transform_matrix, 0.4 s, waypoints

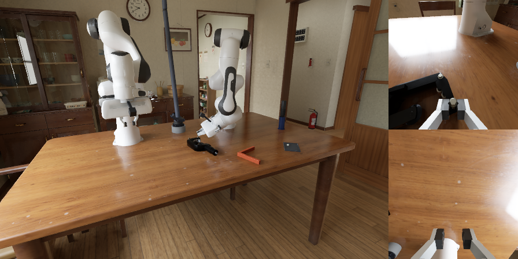R 470 -372 990, 0 1 -100, 10 -99 -1, 26. L 278 39 823, -24 -87 -43, -97 26 0, 11. Camera 1354 -440 1218, -88 37 -30, 39 92 -3
right matrix: 0.995 0.101 -0.003 0.470 0.101 -0.995 0.005 -0.372 -0.003 -0.006 -1.000 0.990; gripper: 0.026
left matrix: -0.108 -0.965 -0.239 0.278 -0.412 0.262 -0.873 0.039 0.905 0.005 -0.426 0.823; gripper: 0.011

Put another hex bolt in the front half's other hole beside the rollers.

right matrix: 0.995 0.098 -0.004 0.470 0.098 -0.995 -0.003 -0.371 -0.004 0.002 -1.000 0.990
left matrix: -0.108 -0.965 -0.239 0.279 -0.412 0.262 -0.873 0.040 0.905 0.004 -0.426 0.822; gripper: 0.000
